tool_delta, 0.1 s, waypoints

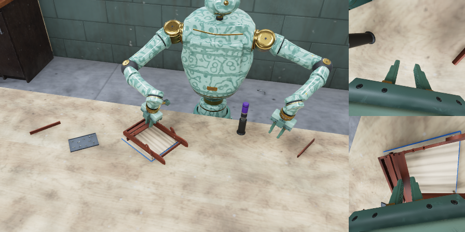R -136 1111 1254, -20 96 20, 69 28 -67, 18. L 499 1114 1179, -22 97 6, 78 21 -58, 36. Base. Camera 1214, 0 65 76, 100 0 0

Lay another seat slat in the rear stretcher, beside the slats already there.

R500499500499500499495 L517523498495502502500 B500500500
